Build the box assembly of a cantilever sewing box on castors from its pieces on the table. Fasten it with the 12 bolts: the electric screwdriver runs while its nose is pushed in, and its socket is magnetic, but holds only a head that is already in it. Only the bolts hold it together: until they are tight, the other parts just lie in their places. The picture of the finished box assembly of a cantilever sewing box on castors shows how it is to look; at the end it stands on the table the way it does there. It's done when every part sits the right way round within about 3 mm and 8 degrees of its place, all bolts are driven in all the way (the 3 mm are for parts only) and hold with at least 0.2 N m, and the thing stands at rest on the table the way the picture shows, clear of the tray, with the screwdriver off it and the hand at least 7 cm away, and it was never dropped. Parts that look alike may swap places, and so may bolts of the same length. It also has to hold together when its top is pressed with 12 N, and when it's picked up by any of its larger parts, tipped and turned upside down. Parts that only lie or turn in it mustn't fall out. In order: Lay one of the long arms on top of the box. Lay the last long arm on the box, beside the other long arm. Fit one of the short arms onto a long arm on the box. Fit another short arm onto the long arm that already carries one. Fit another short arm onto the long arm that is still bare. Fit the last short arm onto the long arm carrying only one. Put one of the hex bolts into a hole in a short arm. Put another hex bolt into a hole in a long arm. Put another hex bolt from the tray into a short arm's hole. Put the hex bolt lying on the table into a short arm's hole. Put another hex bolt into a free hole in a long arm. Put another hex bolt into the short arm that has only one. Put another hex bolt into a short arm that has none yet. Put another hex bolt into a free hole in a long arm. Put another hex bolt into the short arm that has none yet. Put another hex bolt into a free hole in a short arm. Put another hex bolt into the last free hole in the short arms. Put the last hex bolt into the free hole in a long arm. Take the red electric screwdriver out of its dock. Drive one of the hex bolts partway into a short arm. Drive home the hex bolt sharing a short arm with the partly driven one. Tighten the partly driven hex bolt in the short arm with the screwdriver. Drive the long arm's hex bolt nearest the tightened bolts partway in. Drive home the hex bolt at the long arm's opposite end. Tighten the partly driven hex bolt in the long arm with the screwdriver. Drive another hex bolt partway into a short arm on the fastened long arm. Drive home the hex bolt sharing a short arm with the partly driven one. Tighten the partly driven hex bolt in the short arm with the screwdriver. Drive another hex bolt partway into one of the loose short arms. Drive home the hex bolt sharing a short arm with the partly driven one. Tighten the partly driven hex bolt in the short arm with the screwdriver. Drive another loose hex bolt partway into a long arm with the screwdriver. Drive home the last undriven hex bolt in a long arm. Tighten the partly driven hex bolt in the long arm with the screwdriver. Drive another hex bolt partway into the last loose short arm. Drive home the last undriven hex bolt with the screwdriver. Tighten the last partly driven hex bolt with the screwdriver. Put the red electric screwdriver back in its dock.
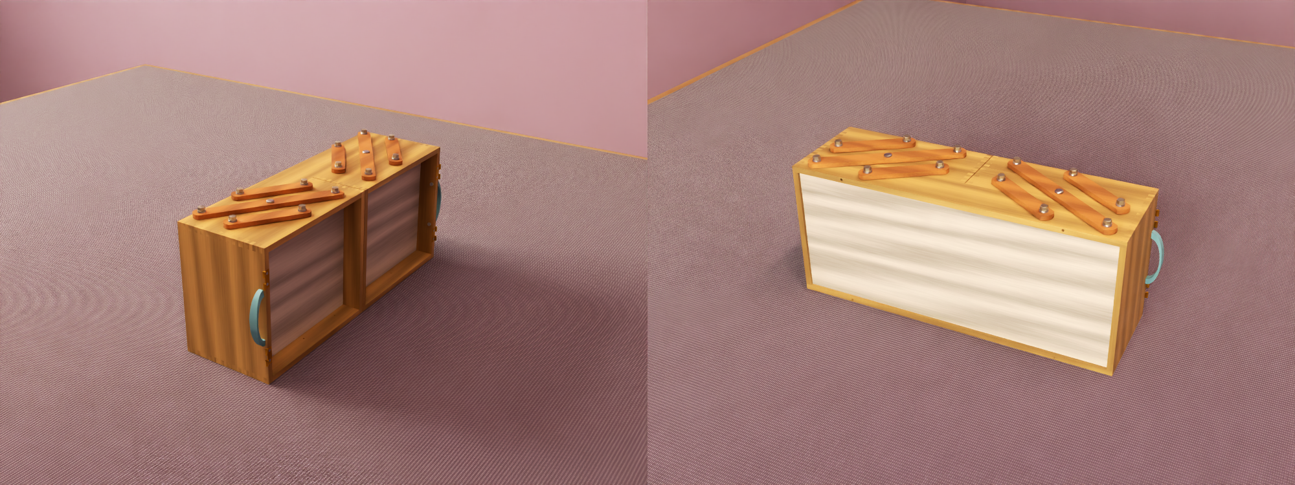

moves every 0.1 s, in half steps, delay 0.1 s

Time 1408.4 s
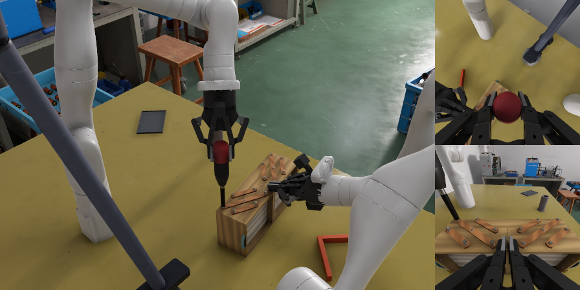C537 R528699475423536552556500583004e594595411 L496660459501586450400501499036e426559482

R500510497
R501508498
R500512497 L500498500
R500510497
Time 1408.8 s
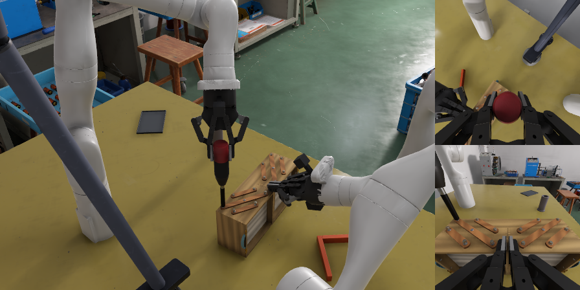C537 R528699475423536552556500583004e594595411 L496659459501586450400501499036e426559482

hold
hold
hold
hold
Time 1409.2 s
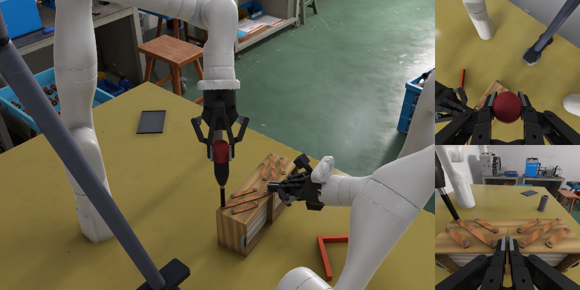C537 R528699475423536552556500583004e594595411 L496659459501587450400501499036e425559482

R501506498 L499496502
R500510497 L499492502
R500506497 L502484501
R500510497 L502476501
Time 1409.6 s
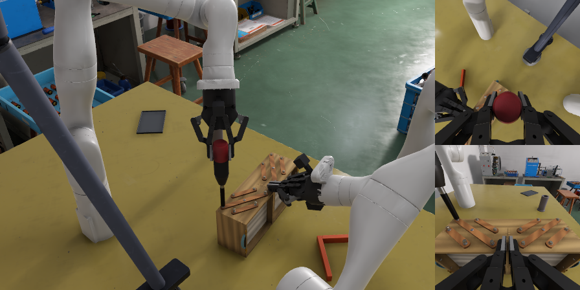C537 R528699475423536552556500583004e594595411 L496659459501587450400501499036e425559482

L504474501
L510474503
L524478508
L538482516e530506520
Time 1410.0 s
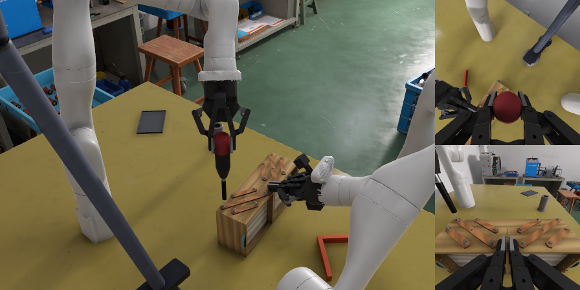C537 R528699475423536552556500583004e594595411 L497653460502587450400501499036e424559482

L553486523
L567490528
L572494527
L569496525498500499500
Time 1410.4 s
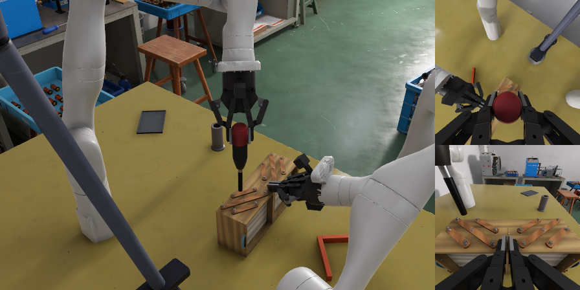C537 R528699475423536552556500583004e594595411 L509651465501587450400501499036e433561486

L559496522
L548496519
L535498514
R501508498 L523498510
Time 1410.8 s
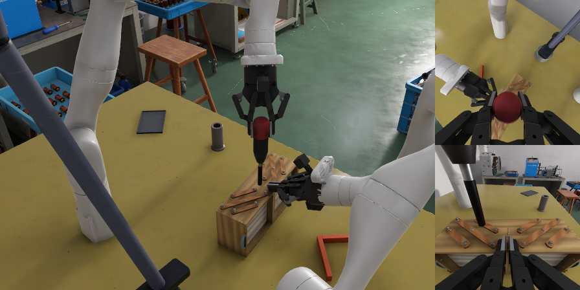C537 R528699475423536552556500583003e594595411 L521650469501586450400501499036e445566491

R500510497 L514500505
L508496503
hold
L502498501
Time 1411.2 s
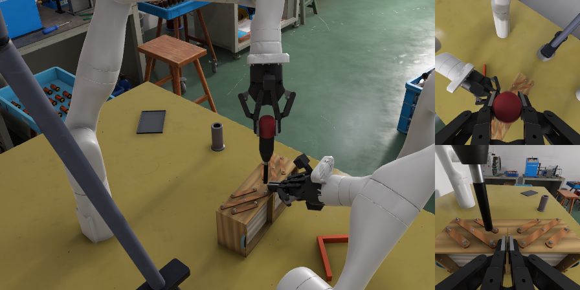C537 R528699475423536552556500583004e594595411 L523650470501586450400501499036e448567492

R501508498
R500510497
hold
hold
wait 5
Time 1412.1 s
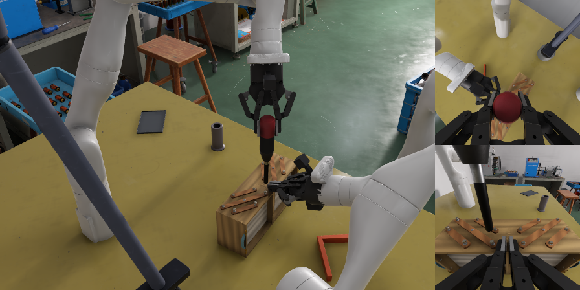C537 R528699475423536552556500583004e594595411 L523651470502586450400501499036e448567492

hold
hold
hold
hold
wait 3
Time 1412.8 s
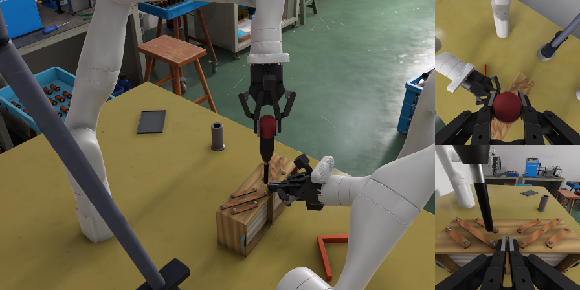C537 R528699475423536552556500583004e594595411 L523651470502586450400501499036e448567492

hold
hold
hold
hold
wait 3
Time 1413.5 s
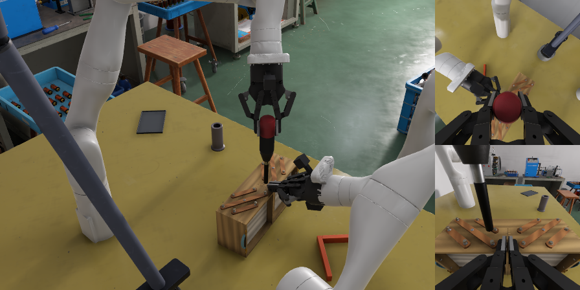C537 R528699475423536552556500583004e594595411 L523651470502586450400501499036e448567492

hold
hold
hold
hold
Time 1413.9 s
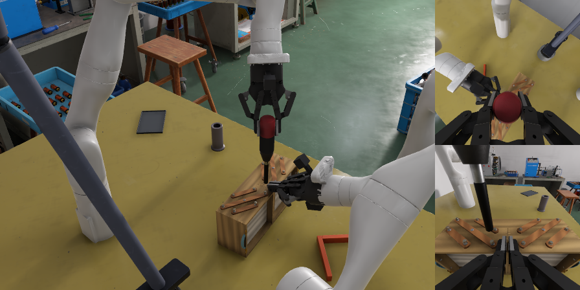C537 R528699475423536552556500583003e594595411 L523651470502586450400501499036e448567492

hold
hold
hold
hold
